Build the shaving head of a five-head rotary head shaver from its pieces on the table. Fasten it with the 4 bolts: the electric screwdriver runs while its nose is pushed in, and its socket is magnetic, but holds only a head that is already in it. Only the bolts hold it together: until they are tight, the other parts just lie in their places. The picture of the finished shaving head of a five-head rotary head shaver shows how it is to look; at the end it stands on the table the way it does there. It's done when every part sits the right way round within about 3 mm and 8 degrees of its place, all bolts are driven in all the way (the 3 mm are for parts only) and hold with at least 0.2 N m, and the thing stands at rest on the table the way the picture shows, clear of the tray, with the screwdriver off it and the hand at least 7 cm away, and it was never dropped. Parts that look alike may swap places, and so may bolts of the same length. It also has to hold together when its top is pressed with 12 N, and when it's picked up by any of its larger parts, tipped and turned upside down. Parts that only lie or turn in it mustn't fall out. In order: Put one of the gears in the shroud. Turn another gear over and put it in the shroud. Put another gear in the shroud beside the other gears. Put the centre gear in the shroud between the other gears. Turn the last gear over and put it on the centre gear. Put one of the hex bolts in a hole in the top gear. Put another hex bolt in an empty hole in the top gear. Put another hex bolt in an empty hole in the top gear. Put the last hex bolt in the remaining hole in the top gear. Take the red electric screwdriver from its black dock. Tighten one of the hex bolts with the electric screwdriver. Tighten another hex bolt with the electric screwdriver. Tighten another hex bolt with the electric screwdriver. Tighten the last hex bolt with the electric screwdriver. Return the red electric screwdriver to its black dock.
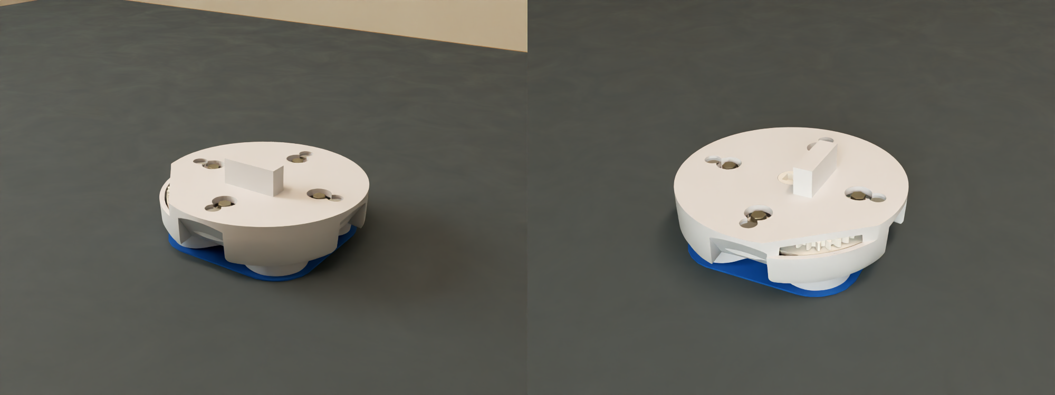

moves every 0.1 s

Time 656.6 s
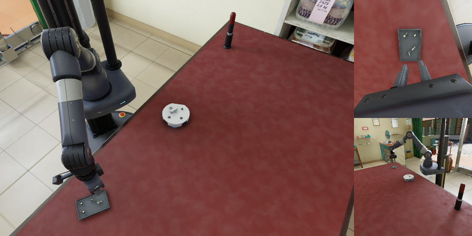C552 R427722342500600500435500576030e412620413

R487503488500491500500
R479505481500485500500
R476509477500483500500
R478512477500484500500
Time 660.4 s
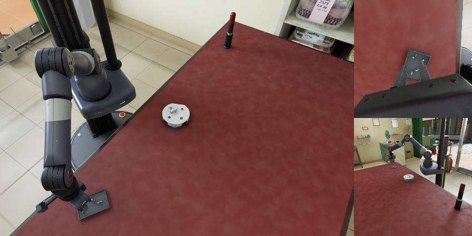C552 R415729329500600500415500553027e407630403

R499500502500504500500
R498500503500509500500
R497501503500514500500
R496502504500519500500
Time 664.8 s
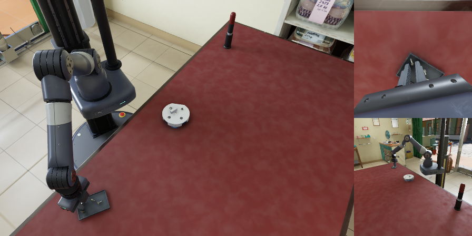C552 R412741336500600500530500595015e405631402

R500501501
R499502501
R499502501
R500499501
hold
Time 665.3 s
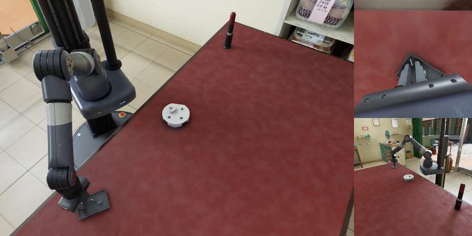C552 R412742336500600500530500595015e405631402

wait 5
R499499500
hold
R499500500500500500485
hold
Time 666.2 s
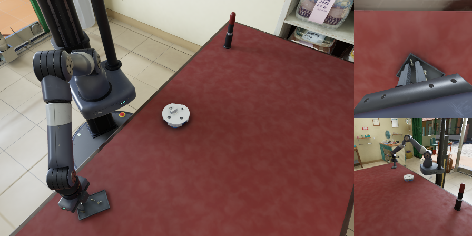C552 R412742335500600500530500595013e405631402

hold
R500499501
hold
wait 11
R500497501
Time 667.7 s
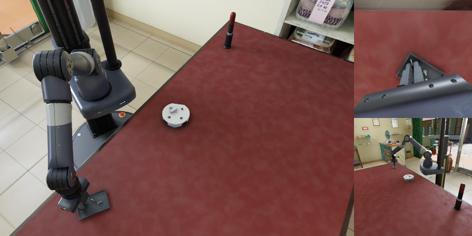C552 R412742335500600500530500595008e405631402

R500494501
R501488501
R502482503500499499500
R506478508500498497500
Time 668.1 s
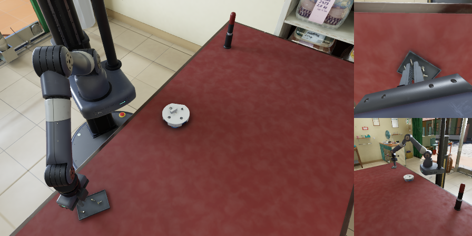C552 R413736336501600500529499596008e405629404

R511478516501496494500
R518482525502494490500
R526487534503492487500
R531491539503491485500
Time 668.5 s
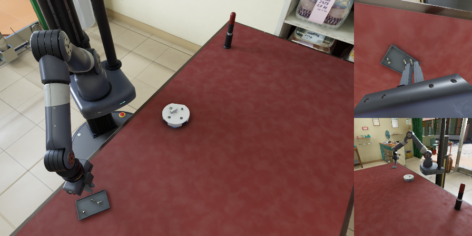C552 R422729348516599504519493598008e405620412

R532494541503490484500
R533494542503490483500
R533495541504490483500
R533495542504490482500
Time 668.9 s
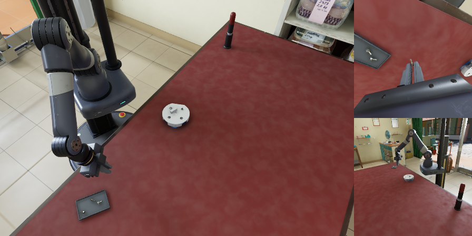C552 R437727366539591513501486599008e406615418

R533495541503490482500
R533494541503490483500
R534494542503489483500
R533494542503489483500
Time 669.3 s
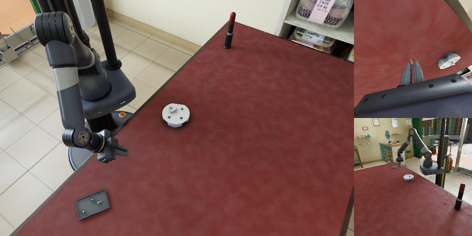C552 R451724384558578523482485597008e408612422

R532494541504490483500
R532494541504490482500
R532494542504490482500
R532494541503490483500
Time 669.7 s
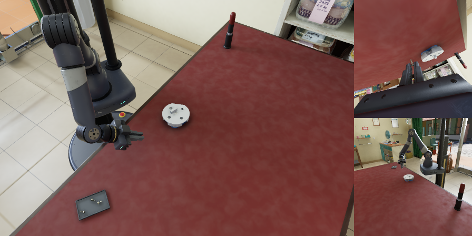C552 R466722402571560537464487592008e412613421

R532495540503489483500
R531495541503489483500
R531495541503490483500
R531496541504490483500
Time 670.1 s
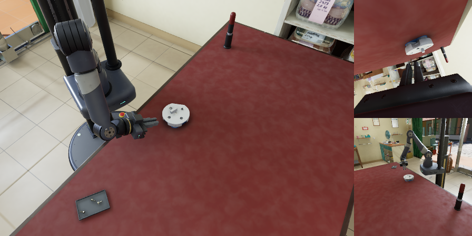C552 R480720419577539550447495585008e421617419

R530497539504490484500
R526501533503492486500
R519507525502494489500
R512512517501496493500
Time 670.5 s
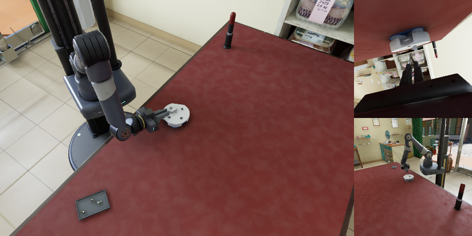C552 R490721432576523560438502578008e433625416

R506514509501498496500
R502513504
R500509501
R499506501
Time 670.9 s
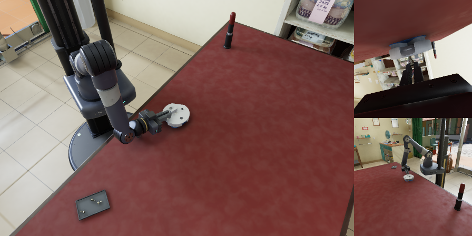C552 R491726434576520561437503578008e437631412

hold
hold
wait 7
R500502501
R500504501499499500500
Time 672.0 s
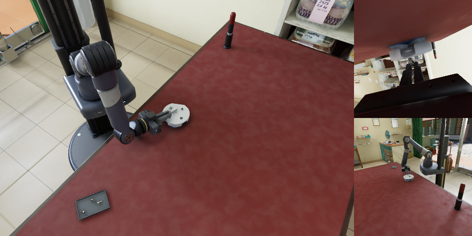C552 R491727434576521561437503578008e438632412

R500505501
R500505501
R500504501
R500503501
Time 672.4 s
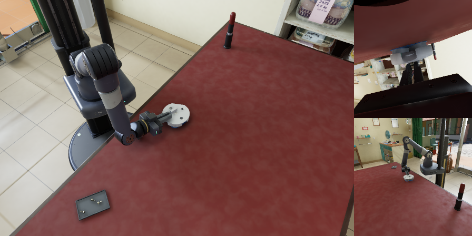C552 R492729434576521562436504577008e439634411

R500502501
R499502501
R499499501
hold
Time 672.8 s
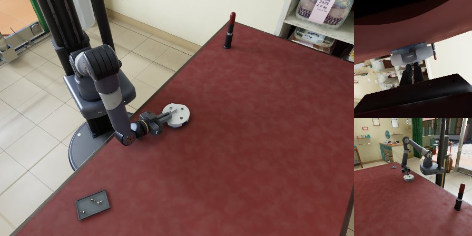C552 R492730434576521562436504577008e439635411

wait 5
R499500500
hold
R500500500
hold
R499501501
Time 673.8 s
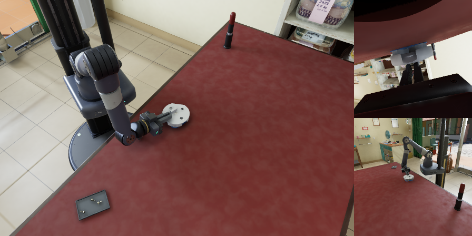C552 R492730434576521562436504577008e439634411

hold
R498500501
hold
R498500500
R499500499
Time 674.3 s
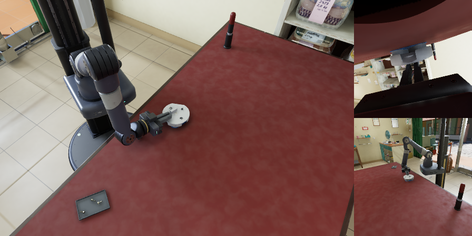C552 R492730435576521562436504577008e439635411

hold
R500500499
hold
R501500500
R500500501
